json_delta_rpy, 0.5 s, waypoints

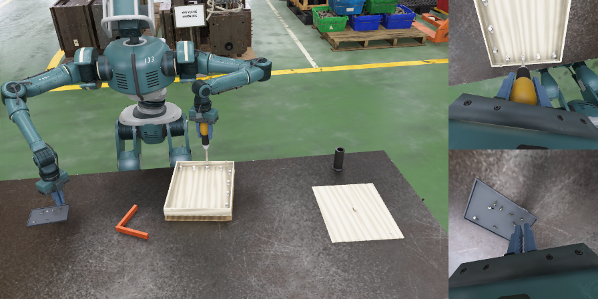R 483 -317 46, 0 0 -100, -80 59 0, 6. L 309 268 193, 0 0 -100, -42 -91 0, 36. Base. Camera 1708 281 1035, -84 4 -55, 7 100 -4

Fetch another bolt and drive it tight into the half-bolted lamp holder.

{"right": {"position": {"x": -0.1, "y": -0.1, "z": 0.0}, "grip": 0.07}, "left": {"position": {"x": -0.6, "y": -1.7, "z": -7.5}, "grip": 0.00}, "base": {"forward": 0.0, "left": 0.1, "turn_left": 0.0}}
